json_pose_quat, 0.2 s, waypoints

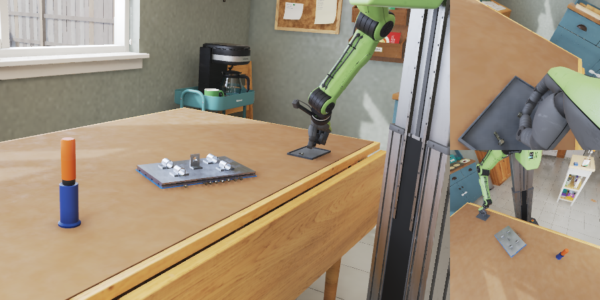R -17 -555 18, 15 -12 -98, -63 -78 0, 0, tips 18 38 106, 19 52 108, 7 45 63, -10 43 56. Base. Camera 661 1141 466, -21 -95 -25, -98 20 5
{"arm": {"position": [-0.017, -0.555, 0.018], "rotation": [0.030, 0.939, -0.330, 0.089], "gripper": 0.000, "thumb": [0.018, 0.038, 0.106], "index": [0.019, 0.052, 0.108], "middle": [0.007, 0.045, 0.063], "ring": [-0.010, 0.043, 0.056]}, "base": [0.000, 0.000, 0.000]}

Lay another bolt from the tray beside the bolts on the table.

{"arm": {"position": [0.006, -0.559, 0.029], "rotation": [0.022, 0.951, -0.293, 0.094], "thumb": [0.018, 0.041, 0.104], "index": [0.020, 0.048, 0.106], "middle": [0.007, 0.045, 0.064], "ring": [-0.010, 0.042, 0.056]}}
